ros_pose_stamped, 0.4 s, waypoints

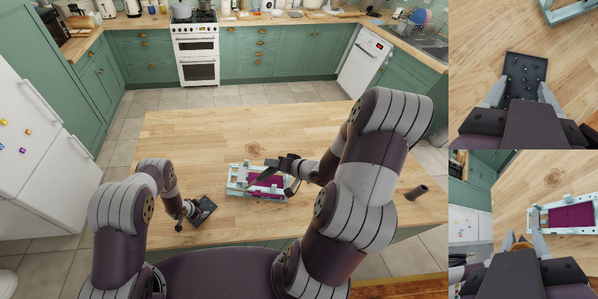R 444 -230 325, 65 42 -63, -1 -83 -56, 35. L 415 73 20, 34 -36 -87, -73 -69 0, 67. Base. Camera 20 -8 934, 64 -6 -76, -9 -100 0
right_pose: {position: {x: 0.4437, y: -0.2300, z: 0.3249}, orientation: {x: -0.896, y: 0.106, z: -0.332, w: 0.274}}
right_gripper: {position: 0.0354}
left_pose: {position: {x: 0.4148, y: 0.0732, z: 0.0203}, orientation: {x: 0.888, y: -0.384, z: 0.233, w: 0.101}}
left_gripper: {position: 0.0666}
base: {forward: 0.0000, left: 0.0000, turn_left: 0.000}

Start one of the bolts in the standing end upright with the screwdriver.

right_pose: {position: {x: 0.4433, y: -0.2299, z: 0.3256}, orientation: {x: -0.897, y: 0.107, z: -0.331, w: 0.275}}
right_gripper: {position: 0.0257}
left_pose: {position: {x: 0.4128, y: 0.0742, z: 0.0333}, orientation: {x: 0.882, y: -0.401, z: 0.228, w: 0.099}}
left_gripper: {position: 0.0665}
base: {forward: 0.0000, left: 0.0002, turn_left: 0.000}
